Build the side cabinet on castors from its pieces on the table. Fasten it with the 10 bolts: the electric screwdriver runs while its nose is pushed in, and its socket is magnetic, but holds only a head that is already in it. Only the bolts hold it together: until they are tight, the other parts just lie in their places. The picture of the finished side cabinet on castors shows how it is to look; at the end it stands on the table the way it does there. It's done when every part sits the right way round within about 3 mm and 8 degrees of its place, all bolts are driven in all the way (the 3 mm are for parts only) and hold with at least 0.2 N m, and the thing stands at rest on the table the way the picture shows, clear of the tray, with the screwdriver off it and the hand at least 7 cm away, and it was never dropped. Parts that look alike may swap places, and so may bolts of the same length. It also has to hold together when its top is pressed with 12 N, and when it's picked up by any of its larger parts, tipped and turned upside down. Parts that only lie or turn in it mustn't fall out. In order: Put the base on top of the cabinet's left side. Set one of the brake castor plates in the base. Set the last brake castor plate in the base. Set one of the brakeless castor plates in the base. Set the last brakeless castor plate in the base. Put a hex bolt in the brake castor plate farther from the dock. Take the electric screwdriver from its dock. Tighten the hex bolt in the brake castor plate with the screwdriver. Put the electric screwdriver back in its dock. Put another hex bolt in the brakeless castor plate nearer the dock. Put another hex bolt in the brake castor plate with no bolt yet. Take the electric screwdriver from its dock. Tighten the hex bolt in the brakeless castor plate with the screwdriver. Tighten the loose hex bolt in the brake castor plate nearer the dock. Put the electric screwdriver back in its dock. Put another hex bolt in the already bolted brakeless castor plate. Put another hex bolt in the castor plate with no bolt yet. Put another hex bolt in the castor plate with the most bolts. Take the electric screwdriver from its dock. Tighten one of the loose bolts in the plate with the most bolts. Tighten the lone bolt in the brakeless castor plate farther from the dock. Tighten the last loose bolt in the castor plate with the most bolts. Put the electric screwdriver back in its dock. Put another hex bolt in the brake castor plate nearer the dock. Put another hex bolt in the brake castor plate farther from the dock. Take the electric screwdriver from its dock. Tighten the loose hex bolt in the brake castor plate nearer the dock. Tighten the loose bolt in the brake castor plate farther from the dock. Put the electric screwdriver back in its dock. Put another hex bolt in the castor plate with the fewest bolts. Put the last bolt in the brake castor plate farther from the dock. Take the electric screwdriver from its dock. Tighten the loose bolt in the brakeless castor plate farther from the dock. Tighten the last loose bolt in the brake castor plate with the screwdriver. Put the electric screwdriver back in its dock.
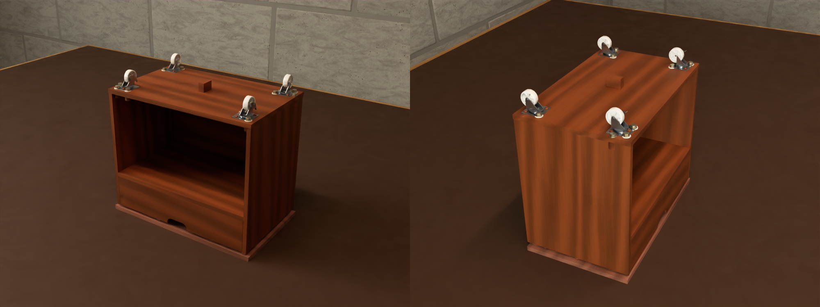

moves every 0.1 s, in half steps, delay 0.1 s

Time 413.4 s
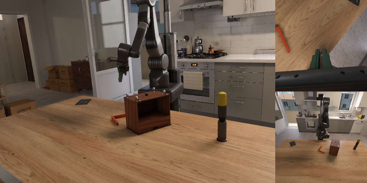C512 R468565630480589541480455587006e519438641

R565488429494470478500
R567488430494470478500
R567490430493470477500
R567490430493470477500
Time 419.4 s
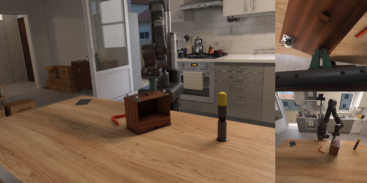C512 R518573578508598519409500541006e532444622

R500504503
R502504501
R500504500
R499502502
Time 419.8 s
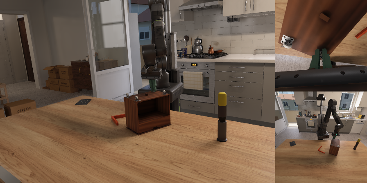C512 R518574578508598519409500541006e532444622

R499502502
R500502503
hold
hold
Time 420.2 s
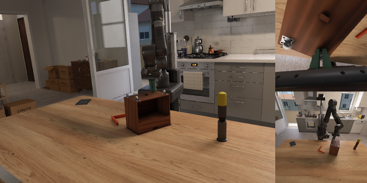C512 R518575578508598519409500541006e532444621

R500502503
hold
hold
hold
hold
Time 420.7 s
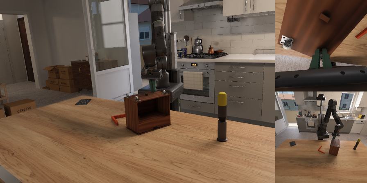C512 R518575578508598519409500540006e532444621

hold
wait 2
R500502503501500498514
R500502503501500498508
R500502503500500500500
